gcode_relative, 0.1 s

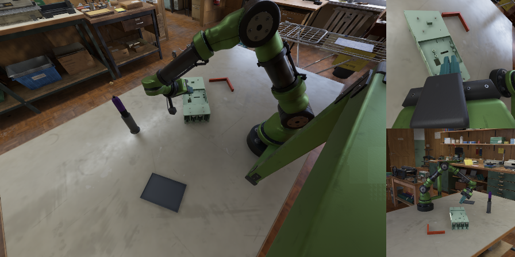R 391 112 149, 7 -81 -59, -73 -44 52, 5. Camera 31 449 536, 41 -41 -81, -71 -71 0

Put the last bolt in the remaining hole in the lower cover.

G91 G1 X5.3 Y-8.6 Z-0.8 A-1.2 B-1.9 C-3.1 S0.1
